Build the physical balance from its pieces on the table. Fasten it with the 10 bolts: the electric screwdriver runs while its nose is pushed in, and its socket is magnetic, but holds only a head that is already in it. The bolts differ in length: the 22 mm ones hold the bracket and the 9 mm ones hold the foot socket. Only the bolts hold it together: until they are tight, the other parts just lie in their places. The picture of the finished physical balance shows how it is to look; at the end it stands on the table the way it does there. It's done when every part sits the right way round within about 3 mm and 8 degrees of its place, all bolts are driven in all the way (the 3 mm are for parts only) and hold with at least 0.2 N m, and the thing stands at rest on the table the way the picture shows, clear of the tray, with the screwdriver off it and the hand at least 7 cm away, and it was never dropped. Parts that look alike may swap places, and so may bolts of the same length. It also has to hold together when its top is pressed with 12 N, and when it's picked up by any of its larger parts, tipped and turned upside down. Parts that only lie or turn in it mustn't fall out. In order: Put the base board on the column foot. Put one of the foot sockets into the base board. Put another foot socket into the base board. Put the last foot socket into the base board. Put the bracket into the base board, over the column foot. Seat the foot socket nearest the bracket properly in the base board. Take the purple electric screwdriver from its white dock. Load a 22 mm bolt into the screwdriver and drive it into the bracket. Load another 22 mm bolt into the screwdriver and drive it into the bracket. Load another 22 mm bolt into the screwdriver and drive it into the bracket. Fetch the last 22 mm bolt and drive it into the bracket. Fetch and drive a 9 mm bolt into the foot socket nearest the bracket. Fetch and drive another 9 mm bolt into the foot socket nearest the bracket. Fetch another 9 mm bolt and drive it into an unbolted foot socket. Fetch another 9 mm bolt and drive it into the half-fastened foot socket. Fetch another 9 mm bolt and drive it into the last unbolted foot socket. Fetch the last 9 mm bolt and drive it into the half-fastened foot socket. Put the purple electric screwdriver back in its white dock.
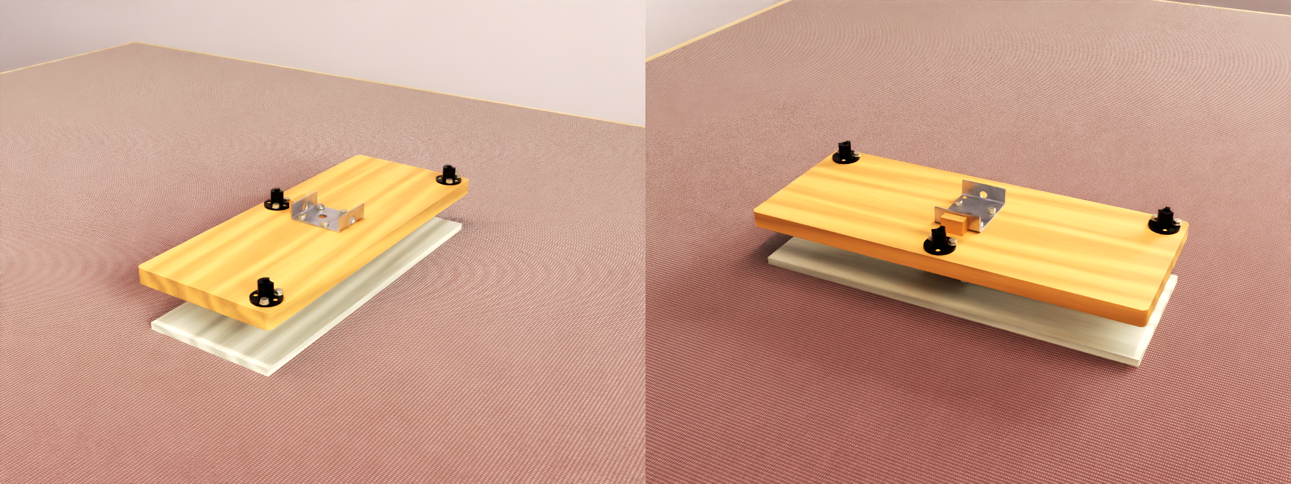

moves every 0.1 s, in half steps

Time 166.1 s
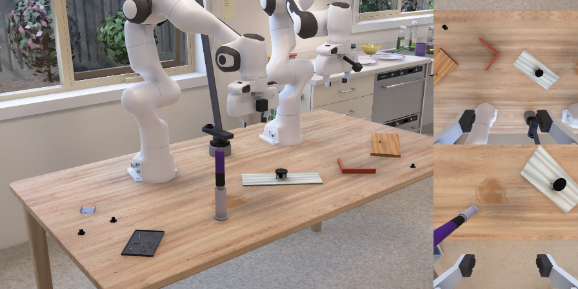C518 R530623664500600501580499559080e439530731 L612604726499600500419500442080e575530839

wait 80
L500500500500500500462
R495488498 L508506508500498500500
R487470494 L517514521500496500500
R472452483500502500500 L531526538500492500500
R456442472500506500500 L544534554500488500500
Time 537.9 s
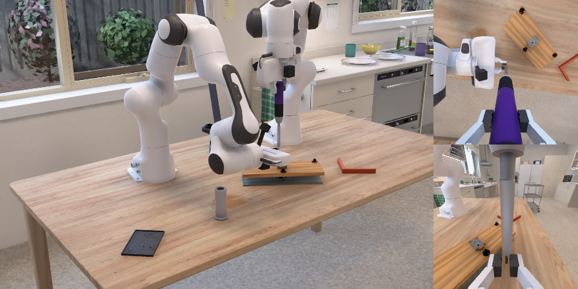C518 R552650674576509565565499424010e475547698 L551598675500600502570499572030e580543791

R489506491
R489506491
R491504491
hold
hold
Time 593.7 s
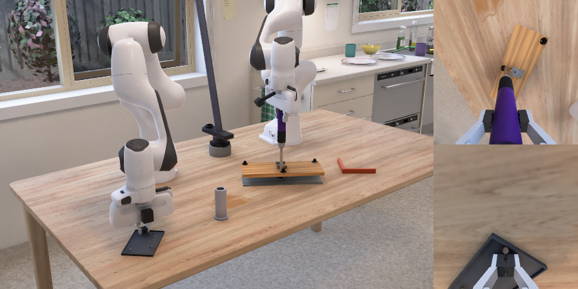C518 R440693609500600500587500550002e430551675 L557632704499600501465499594030e578533812

R504500495
R503500497
R502500496
R500500496
R502500496
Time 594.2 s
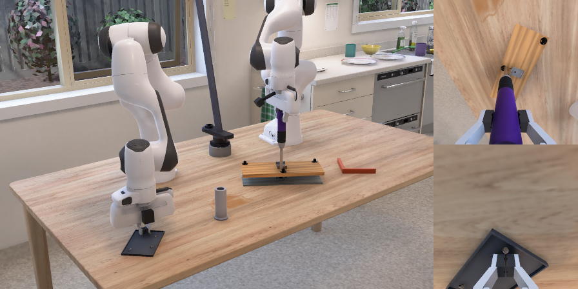C518 R440693608500600500587500550002e430551675 L557632704499600501465499594030e578533812

R504500495
hold
R502500496
R498496499
R497494501
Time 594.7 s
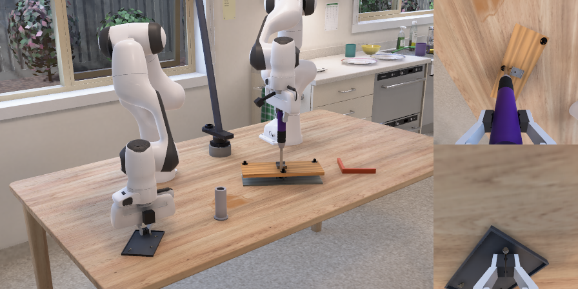C518 R441692607500600501587500550002e430551675 L557632704499600501465499594030e578533812

R497494501
R501496498
R505498493
R508500488
R510502487
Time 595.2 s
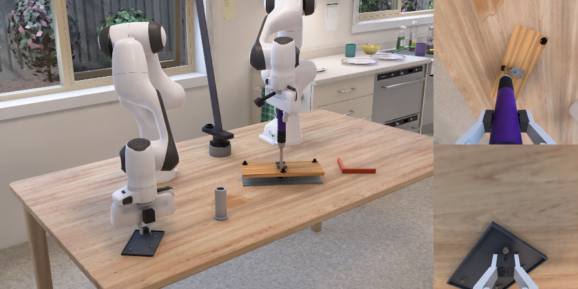C518 R441692606500600500587500549002e431551675 L557632704499600501465499594030e578533812

R508500486
R509498484
R507498484
R508500486
R505500489500500500514
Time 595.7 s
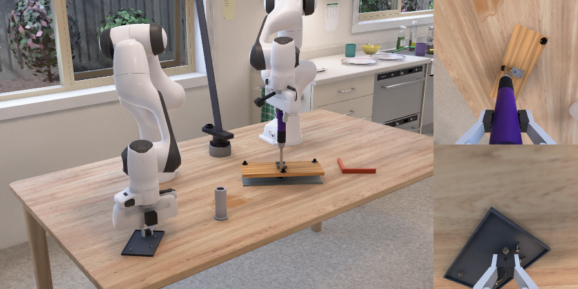C518 R443691602500600500587500549002e431553673 L557632704499600501465499594030e578533812

R504500495500498500506
hold
R500500500500500500500
hold
R500500500
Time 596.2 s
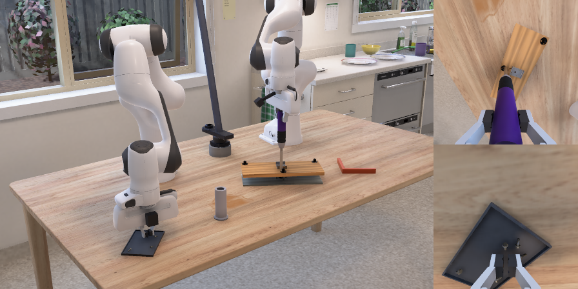C518 R444691601500600501587500550005e432553673 L557632704499600501465499594030e578533812

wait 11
R498502499
R498506499
R497508501
R500506500
R500504500
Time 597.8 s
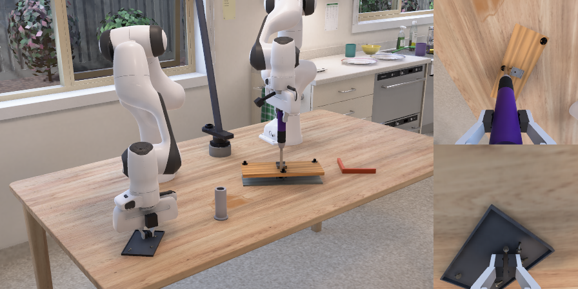C518 R443693602500600501587500550005e431554672 L557632704499600501465499594030e578533812

R502504501
R502504501
R502504501
hold
hold
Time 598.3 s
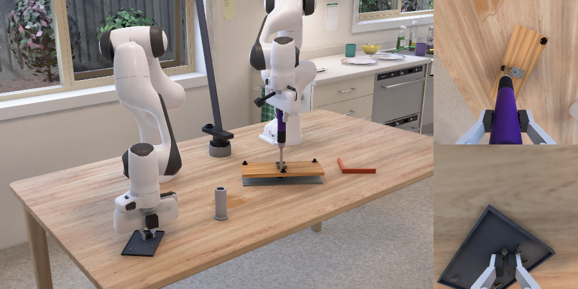C518 R444694602500600501587500550005e432554672 L557632704499600501465499594030e578533812

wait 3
R500500500500500500494
L500502500
L500504500
hold
L500506500
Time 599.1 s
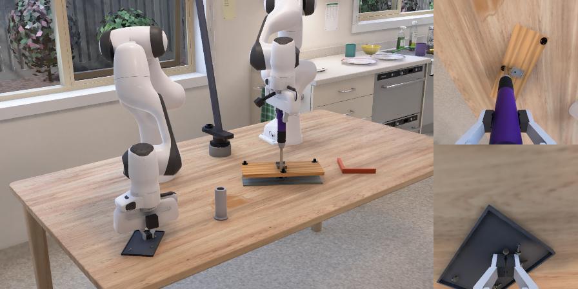C518 R444694602500600501587500550002e432554672 L557632704499600501465499593030e578533812

hold
hold
R500494500
R498488499
R498478499
R500472500
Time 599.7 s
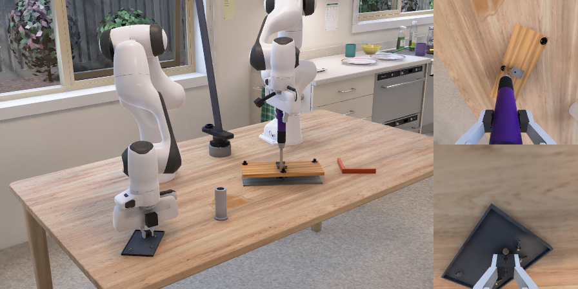C518 R444691602500600500587500550002e431553673 L557632704499600501465499594030e578533812

R502476501
hold
hold
hold
hold
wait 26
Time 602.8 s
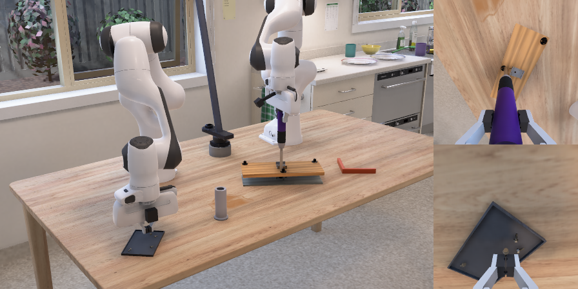C518 R444688602500600501587500550002e432551675 L557632704499600501465499593030e578533812

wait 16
R502494501 L499504502
R507478505501502498500 L499504506
R516462518504508495500 L499504508
R535454540508518492500
R556456562512526488500 L500504500
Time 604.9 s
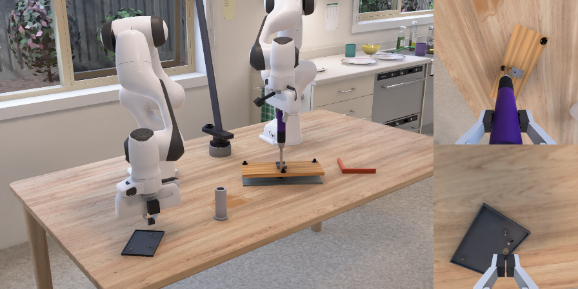C518 R448682606504600503590495544002e432546681 L557632704500600500465500594030e578533813

R565458575516530488500 L500504491
R565460579518530488500 L501504487
R566462578518530488500 L500504491
R564464577518530488500 L499504497
R564464577520530489500 L494502504
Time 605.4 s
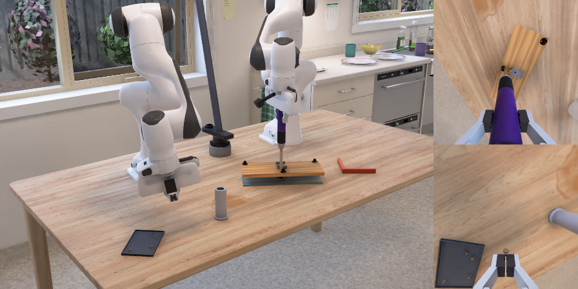C518 R465671626517598514597481515002e438537697 L557632703500600503465497593030e578534811

R566464578522528490500 L493502506
R565462579522528490500
R565464581522528490500 L499502502
R565470581524528491500 L508502501
R566480582525528493500 L513502501
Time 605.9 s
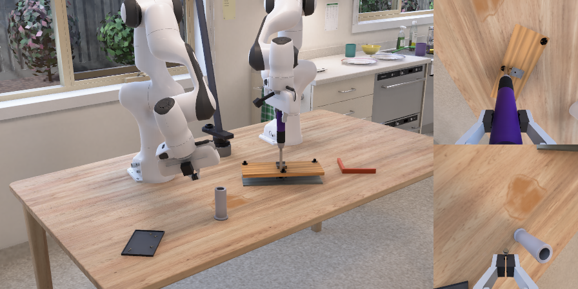C518 R482662646531592525595473484002e444532714 L557632703500600501465499594030e578533812

R570494584525526493500 L511502500499500502500
R572506584525526493500 L503502499
R572514584527526494500 L496502498
R570512584527526494500 L494504499
R569510585528524495500 L496506500
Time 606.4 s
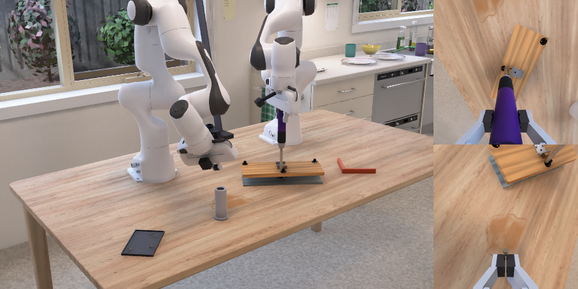C518 R500663668542583536586475455002e448531720 L557632703499600501465498594030e578533812

R570510584528524495500 L497508501
R570512584528524497500 L500508500
R571514582529524498500 L500508500
R571516582529522498500 L500510500
R568524578529520498500
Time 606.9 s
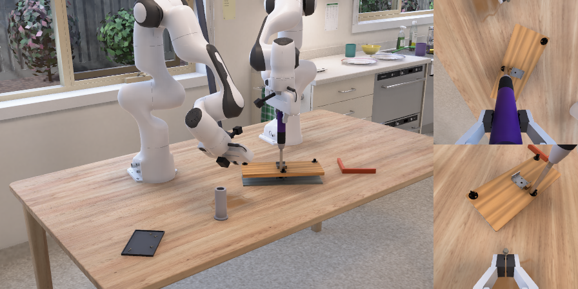C518 R519667690553572545573488433002e452532717 L557633703499600501465499594030e578533812

R561538569527518499500e523524414
R551548553522514499500
R537546536512508499500 L500508500
R522538520
R509524509 L499508502
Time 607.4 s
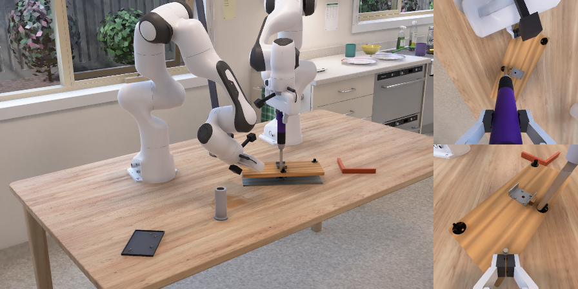C518 R530677702558564550566499425002e458540696 L557633703499600501465499594030e578533811

R505512504 L499506502
R503506503 L499500502
R503506503 L501498503
hold
R500502500 L500502500
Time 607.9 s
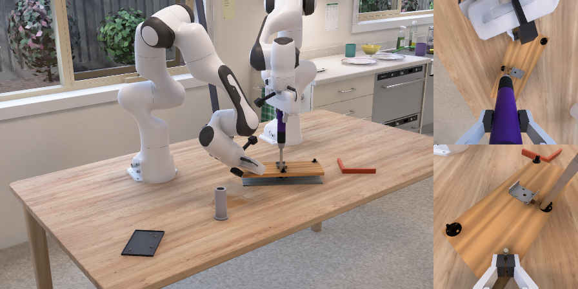C518 R531680703558564550566499425002e459542693 L557632704499600501465499594030e578533812

R500502500
hold
R500504500
hold
hold
R500506500
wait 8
L500504500
L500506500
L500508500
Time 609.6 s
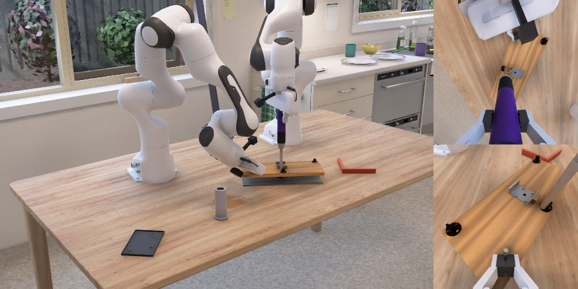C518 R531680703558564550566499425002e459542693 L557632704499600501465499594030e578533812

L500510500
L500510500
hold
L500508500
hold
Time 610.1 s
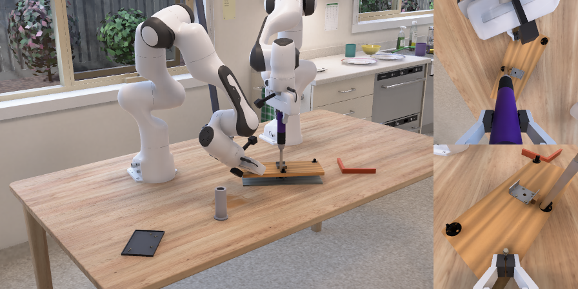C518 R531680703558564550566499425002e459542693 L557633704499600501465499594030e578533812

hold
hold
L500508500
L500510500
hold
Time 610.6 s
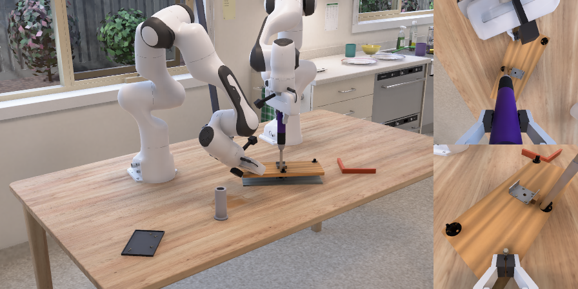C518 R531680703558564550566499425002e459542693 L557633704499600501465499594030e578533811

hold
hold
hold
hold
hold
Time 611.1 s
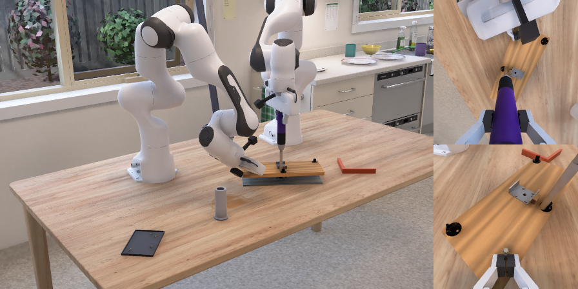C518 R531680703558564550566499425002e459542693 L557633704499600501465499594030e578533811

hold
hold
L500508500
hold
hold
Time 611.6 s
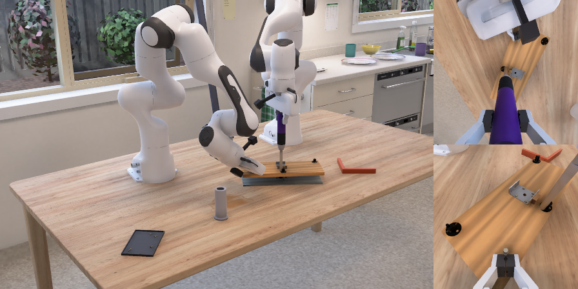C518 R531680703558564550566499425002e459542693 L557633703499600501465499594030e578533811

hold
hold
L499508502
hold
L500508500
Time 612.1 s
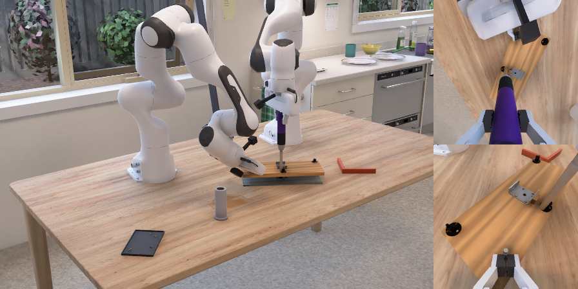C518 R531680703558564550566499425002e459542693 L557634704499600501464499593030e578533811

hold
hold
L501508503
hold
hold
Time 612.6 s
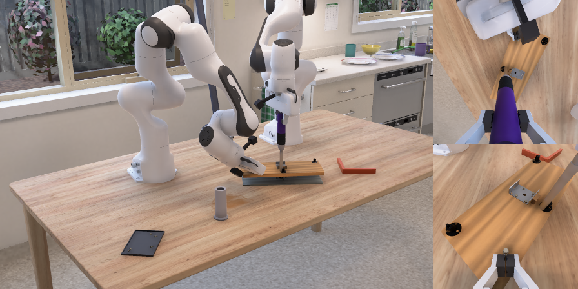C518 R531680703558564550566499425002e459542693 L557634704499600501465499594030e578533811

hold
hold
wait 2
L499504502500496500500
L499498502500494500500
L499496502500494500500
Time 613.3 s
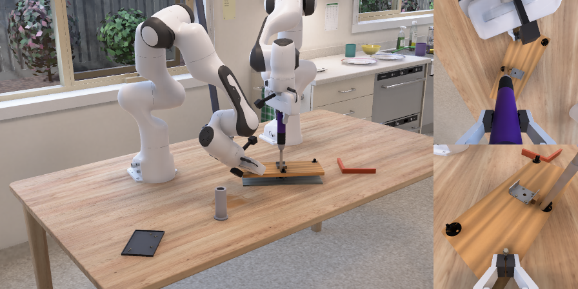C518 R531680703558564550566499425002e459542693 L557633704499600501462499593030e578533812

L500496500
L500494500
L500492500
L500488500
L501486498
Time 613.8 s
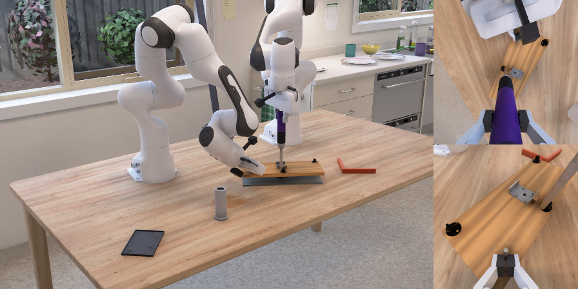C518 R531680703558564550566499425002e459542693 L557632704499600501461499592030e578533812

hold
hold
hold
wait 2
R499500497 L498490499
R493488495 L498472499
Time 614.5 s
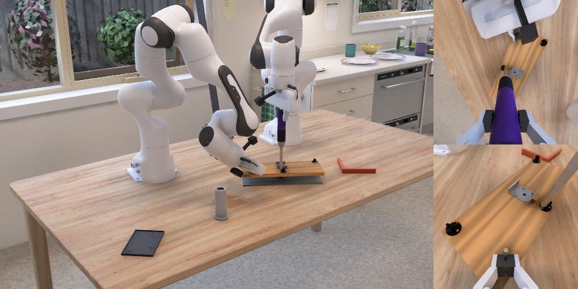C518 R531679703558564550566499425002e459542693 L557630704499600501461499592030e578533813

R490468487503502499500 L498452495500508500500
R492444474505500493500 L499436487500526500500
R502432461510498487500 L497430477500544500500
R520434450517498481500 L495428463500556500500
R541442442521500477500 L491432452500560500500
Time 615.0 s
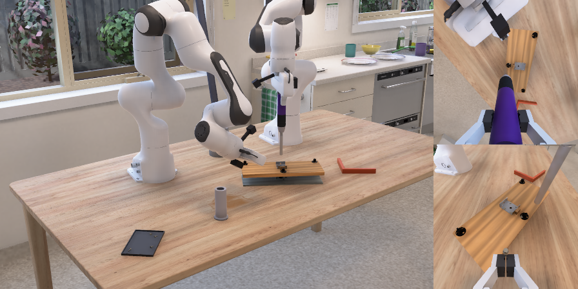C518 R532665693564554555566499425002e453536704 L556613697499600501496499600030e578533814

R553450440523500473500 L489436445500560500500
R556454442523500473500 L488436442498562499500
R558456443522500475500 L489438445498562499500
R557458446521502477500 L489440447500560500500
R544466454518502479500e490532443 L489442447500558500500
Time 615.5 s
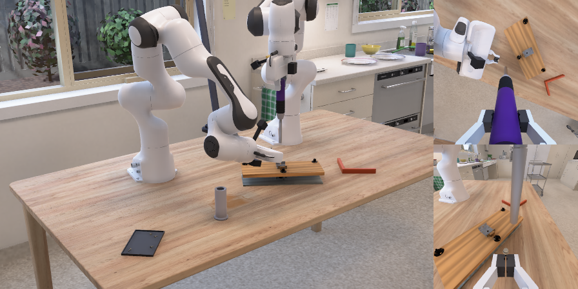C518 R547653679573528563566499424002e451542689 L553597683501600502551498586030e579537802

R533476464514502484500 L489454451500550500500
R524484476509500489500 L491470461499536502500e493522462
R515490485505500493500 L492492473499520502500
R506496492 L496508485500508500500
R502500496501502498500 L498514495
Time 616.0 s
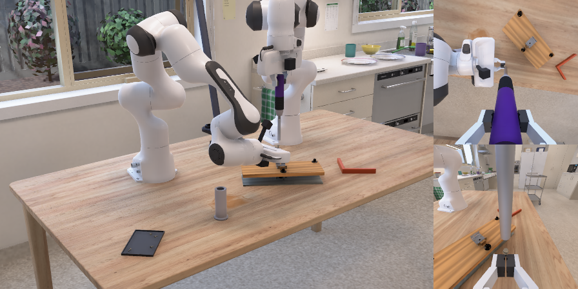C518 R551650674574519564566499424002e450547682 L551593675500600502570498571030e578542792

L500508500
R500500500
hold
L500498500
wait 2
L500500500
L499506497
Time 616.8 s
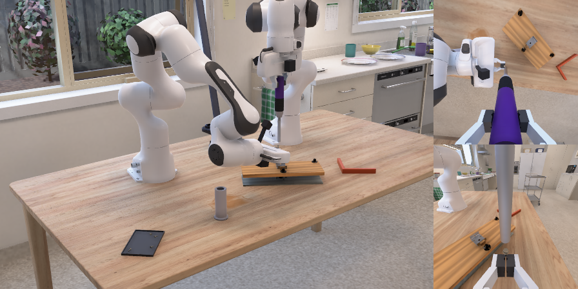C518 R551650674575519564565499424002e450547682 L551594676500600502570499572030e578542792

L497512497
L495514496
L496512498
L498510499
hold
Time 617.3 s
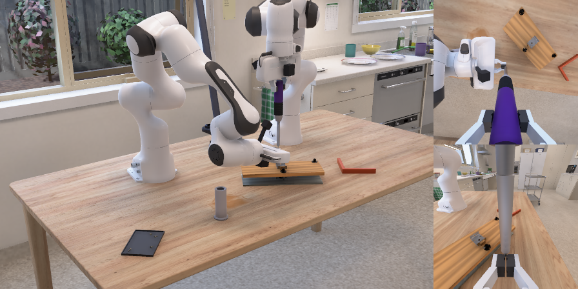C518 R551650674575519564565499424002e450547682 L551597675500600502570499572030e578543792

L503502497
R500498500
L503502503
L499502508498500499500
L495502502
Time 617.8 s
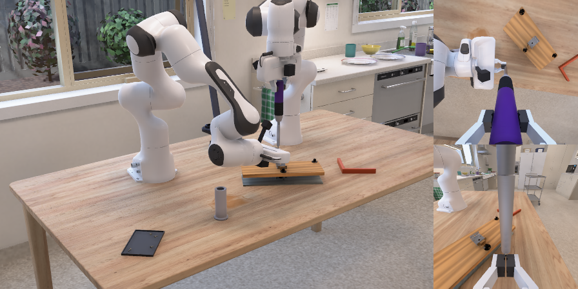C518 R551650674575519564565499424002e450547682 L551597675500600501570499572030e578542792

L494502493
L501504494
L506502501
L502502505
L496502505
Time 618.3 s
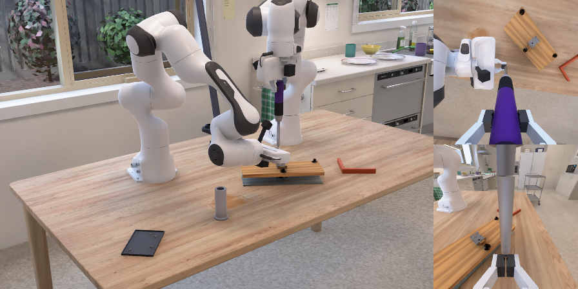C518 R551650674575519564565499424002e450547682 L551598675499600501570500572030e578542792

L495502498
L500502491
L501502494
L501502503
hold
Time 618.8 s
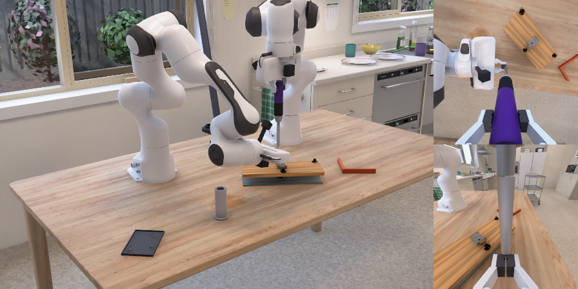C518 R551650674575519564565499424002e450547682 L551598675500600502570499572030e578543791

hold
hold
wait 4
L500502500500490500500
L500502500500450500500
L498502499500408500500
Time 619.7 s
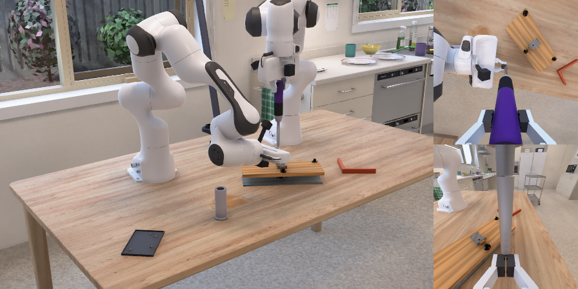C518 R551650674575519564565499424001e450547682 L551598675500600501558499581030e578542792

L499502497500390500500
L499500497500388500500
L501500498500388500500
L499498497500390500500
L499498497500390500500
